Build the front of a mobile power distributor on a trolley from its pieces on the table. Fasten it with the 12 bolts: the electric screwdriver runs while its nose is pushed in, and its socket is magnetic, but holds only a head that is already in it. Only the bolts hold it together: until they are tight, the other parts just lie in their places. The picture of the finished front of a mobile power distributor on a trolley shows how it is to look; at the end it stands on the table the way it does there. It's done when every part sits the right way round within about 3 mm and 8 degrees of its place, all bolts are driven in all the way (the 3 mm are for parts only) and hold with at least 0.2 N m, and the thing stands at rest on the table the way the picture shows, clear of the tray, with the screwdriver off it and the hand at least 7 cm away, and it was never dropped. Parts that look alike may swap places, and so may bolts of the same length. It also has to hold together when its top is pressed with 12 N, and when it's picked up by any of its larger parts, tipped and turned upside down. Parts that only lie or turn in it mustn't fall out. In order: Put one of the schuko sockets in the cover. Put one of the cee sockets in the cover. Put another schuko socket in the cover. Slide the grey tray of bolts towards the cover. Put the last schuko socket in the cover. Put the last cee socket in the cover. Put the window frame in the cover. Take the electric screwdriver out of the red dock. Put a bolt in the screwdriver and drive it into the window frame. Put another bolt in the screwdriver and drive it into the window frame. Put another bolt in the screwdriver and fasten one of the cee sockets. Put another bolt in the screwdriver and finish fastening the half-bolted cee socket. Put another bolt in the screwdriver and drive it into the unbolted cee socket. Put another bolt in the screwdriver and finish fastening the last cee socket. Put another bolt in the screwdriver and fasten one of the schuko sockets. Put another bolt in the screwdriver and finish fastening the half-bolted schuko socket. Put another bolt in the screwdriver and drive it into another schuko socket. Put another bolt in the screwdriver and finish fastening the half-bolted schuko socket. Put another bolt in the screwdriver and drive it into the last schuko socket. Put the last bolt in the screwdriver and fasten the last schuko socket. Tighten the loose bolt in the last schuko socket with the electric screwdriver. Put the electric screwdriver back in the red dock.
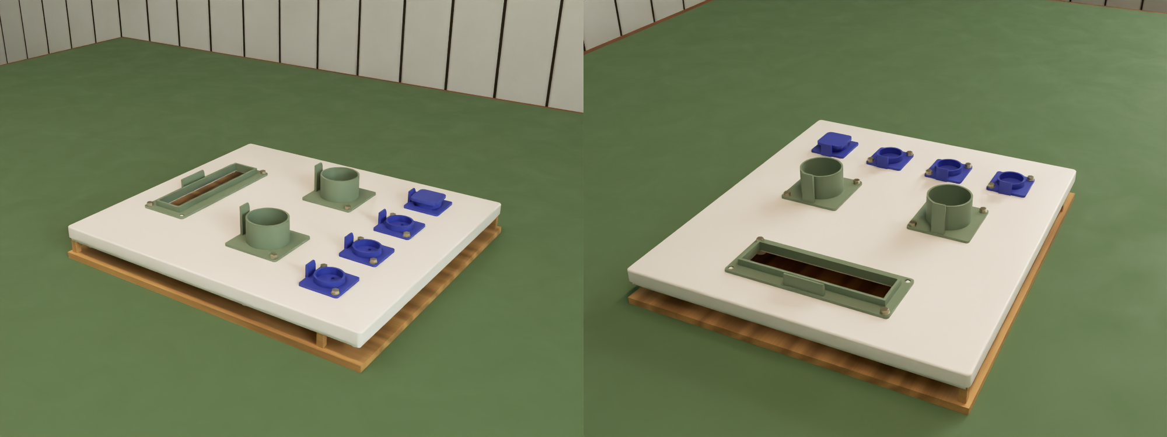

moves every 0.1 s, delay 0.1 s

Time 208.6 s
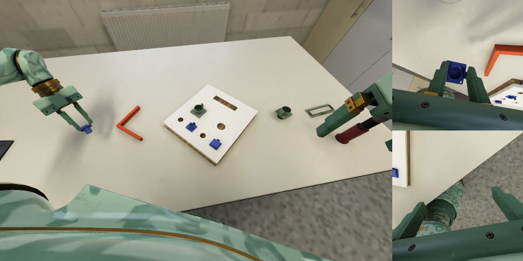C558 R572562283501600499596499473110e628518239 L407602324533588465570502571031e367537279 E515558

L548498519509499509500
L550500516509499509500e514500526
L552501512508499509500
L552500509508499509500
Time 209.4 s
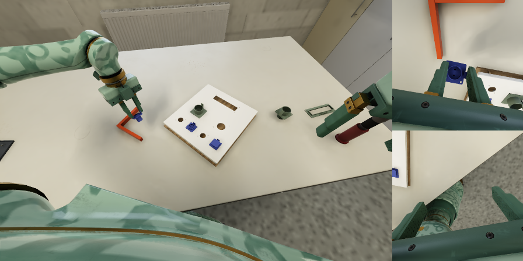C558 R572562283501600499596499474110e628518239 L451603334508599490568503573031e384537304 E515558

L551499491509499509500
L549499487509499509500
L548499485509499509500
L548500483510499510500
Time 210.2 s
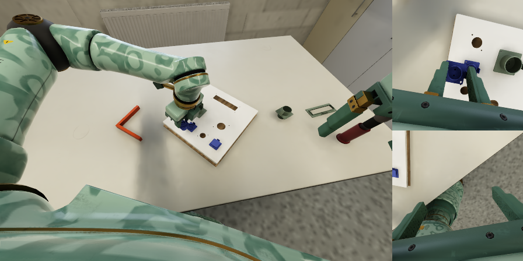C558 R572561283501600499596499473110e628518239 L494604323477596518565501576031e435535326 E515558

L535506497508500508500
L526509499505500505500
L515512500503500502500
L506513500
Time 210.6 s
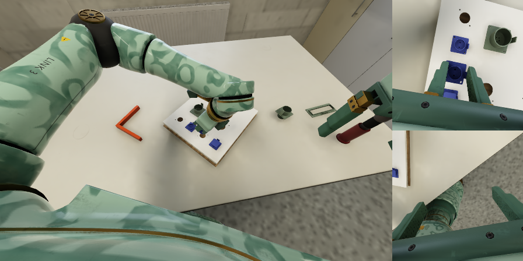C558 R572561283501600499596499473110e628518239 L507608322467590528565500576031e454535324 E515558

L501509500
L500504500500500500500
hold
hold
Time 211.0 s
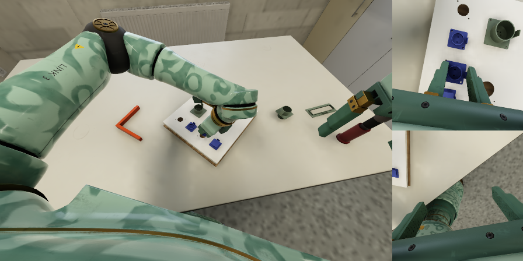C558 R572561283501600499596499473110e628518239 L508611322467590529565500576031e455537324 E515558

hold
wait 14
L499500499
L498501499
L497502499500499500500
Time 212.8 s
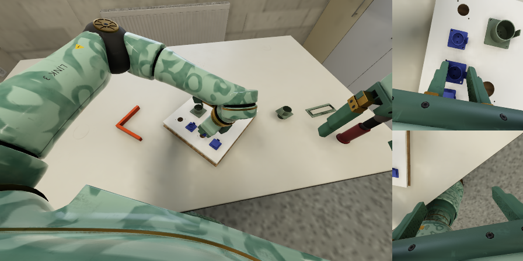C558 R572561283501600499596499473110e628518239 L508611322467590529565500576031e455537324 E515558

L497503499
L497504499
L497504499501500500500
L498504500
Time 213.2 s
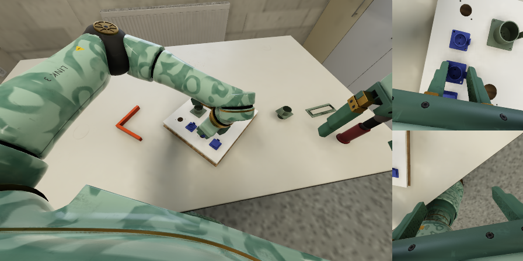C558 R572561283501600499596499473110e628518239 L507613322467590529564499577031e454538324 E515558

L499505500
L500505500
L500505499
L500505499
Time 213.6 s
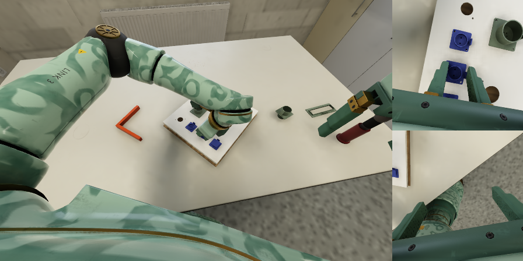C558 R572561283501600499596499473110e628518239 L507616322467590529564499576031e454540324 E515558

L500505500
L500504500
L500504499
L500503499
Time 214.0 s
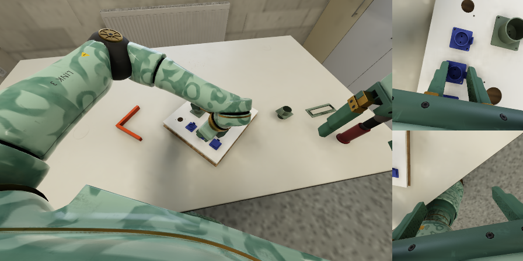C558 R572561283501600499596499473110e628518239 L507618322467590529564499577031e454541324 E515558

L500503499
L500503500
L500502500
L500502500
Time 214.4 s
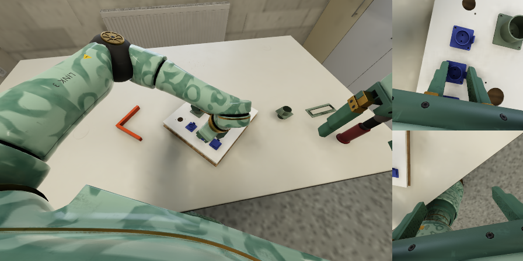C558 R572561283501600499596499473110e628518239 L507619322467590529564499577031e455542324 E515558

L500504500
L500500500
hold
hold
hold
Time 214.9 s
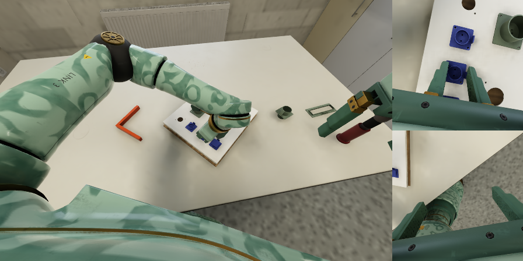C558 R572561283501600499596499473110e628518239 L507619322467590529564499577031e455542324 E515558

hold
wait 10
L499499500500500500515
hold
hold
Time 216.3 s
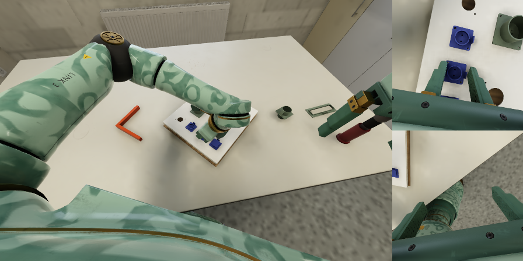C558 R572561283501600499596499473110e628518239 L507619322467590529564499576046e454542324 E515558

L500500499
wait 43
L500495499
L501488497
L499481498499500499500
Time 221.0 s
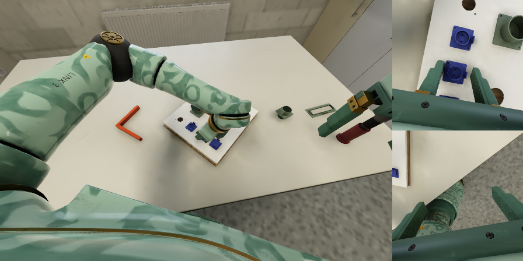C558 R572561283501600499596499473110e628518239 L507617321467590529564499576046e455541324 E515558

L493476500497500497500
L483474505496500495500
L474475510495500494500
L467479514493499493500
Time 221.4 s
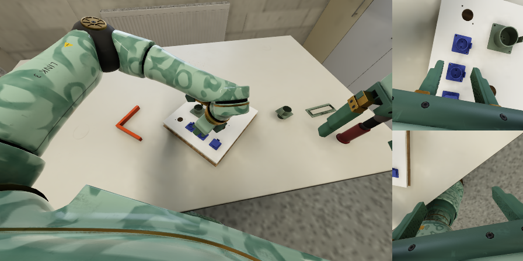C558 R572561283501600499596499473110e628518239 L502607322472593525565499576046e442535326 E515558

L461484516492499492500
L457487517492500491500
L456488518491500490500
L458487517492500491500
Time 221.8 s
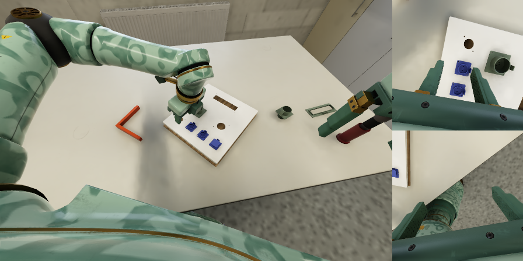C558 R572561283501600499596499474110e628518239 L486600329484598514564500577046e414534322 E515558

L462486515493500492500
L468486513494500493500
L474488511495500494500
L483493507496500497500
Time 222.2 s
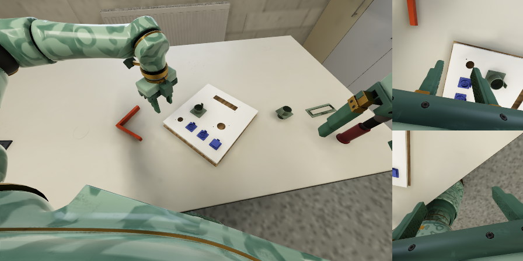C558 R572561283501600499596499473110e628518239 L470593336497600504564500577046e397533314 E515558

L493497503
L499499500
hold
hold
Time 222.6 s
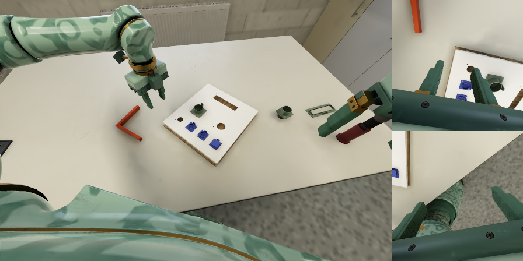C558 R572561283501600499596499473110e628518239 L467592337498600501564501577046e396533313 E515558

hold
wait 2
B499502501
B496508507
B491516516
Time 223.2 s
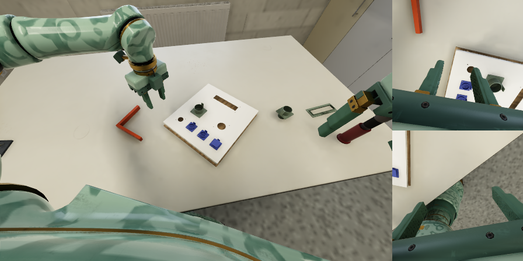C558 R572562283500600499596499474110e627518239 L467592337498600501564501577046e395532313 E515558

B485525524
B481533530
B479538535
B477540537
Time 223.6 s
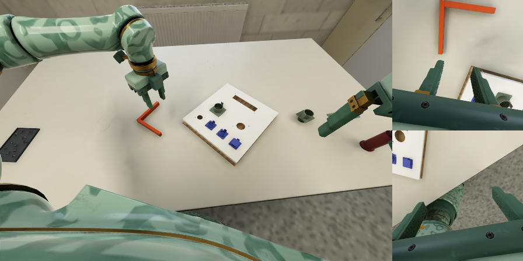C558 R572561283501600499596499473110e628518239 L467592337498600501564501577046e396532313 E515558

B477539537
B479536534
B483530528
B488522520
